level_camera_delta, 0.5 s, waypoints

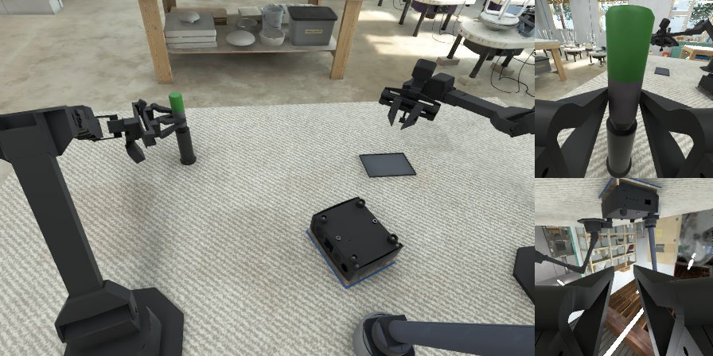R 357 443 625, -53 9 -85, 85 0 -53, 22. L -210 473 652, 88 13 46, 47 0 -88, 32. Camera 625, 3 73 68, 100 -5 0

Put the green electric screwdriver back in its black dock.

R500500500501500500499 L500500500500501500518
